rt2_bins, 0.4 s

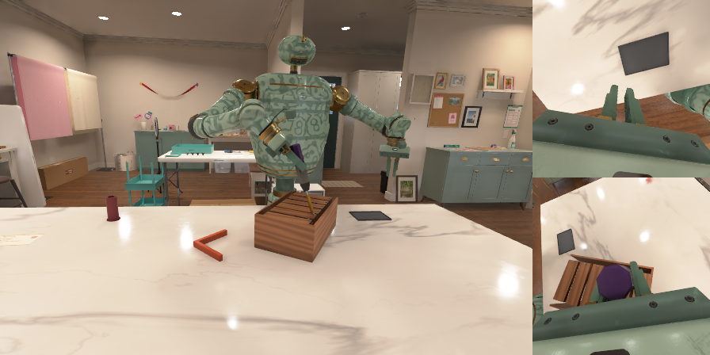R 555 -175 272, 27 67 -69, 93 -37 0, 30. L 380 329 187, 0 -1 -100, -64 -77 1, 13. Base. Camera 1278 -523 417, -93 30 -23, 31 95 2

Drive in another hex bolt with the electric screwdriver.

0 129 129 125 128 128 128 254 128 128 128 128 128 128 224 128 128 128
